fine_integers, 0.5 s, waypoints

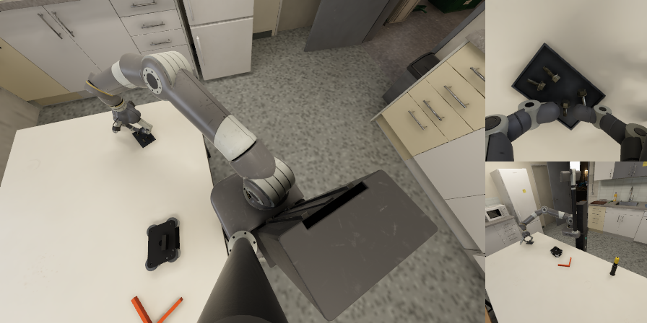R 665 358 20, -6 5 -100, 65 76 0, 16, tips 0 -21 158, 30 125 157, 0 19 160, -30 124 157. Base. Head -30 68. Camera -11 128 759, 32 -19 -93, -50 -87 0
66510,35791,1967,-10574,-28793,-466,1642,0,-2091,15787,3034,12500,15676,0,1881,16016,-3034,12426,15676,0,0,0,-5240,11881

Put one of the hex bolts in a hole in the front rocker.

66523,35844,1170,-10531,-28801,-415,1642,0,-2078,15798,3034,12429,15662,0,1912,16032,-3034,12435,15665,10,1,0,-5236,11881
